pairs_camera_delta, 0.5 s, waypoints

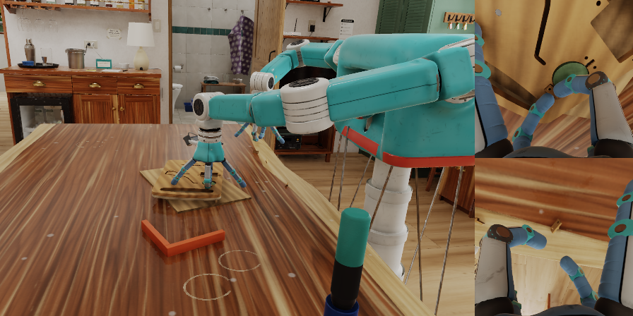R 79 -67 1398, -5 95 30, 40 -26 88, 26, tips 0 -20 112, 90 0 114, 0 20 111, -92 0 112. L -77 75 995, -5 95 30, -1 -31 95, 5, tips 0 9 111, 90 0 113, 0 -9 111, -92 0 112. Base. Camera 1166, 5 -95 -30

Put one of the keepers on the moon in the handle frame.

R: position x=+0 y=+0 z=+0 grip=-1 thumb thumb_x=+0 thumb_y=+0 thumb_z=+0 index index_x=+3 index_y=+0 index_z=-3 middle middle_x=+0 middle_y=+0 middle_z=+0 ring ring_x=-4 ring_y=+0 ring_z=-4 | L: position x=-1 y=+1 z=-1 rotation rx=+0.0 ry=+0.0 rz=-0.1 grip=+1 thumb thumb_x=+0 thumb_y=+1 thumb_z=+0 index index_x=-1 index_y=+0 index_z=+1 middle middle_x=+0 middle_y=-1 middle_z=+0 ring ring_x=+1 ring_y=+0 ring_z=+0 | base forward=+0 left=+0 turn_left=+0.0
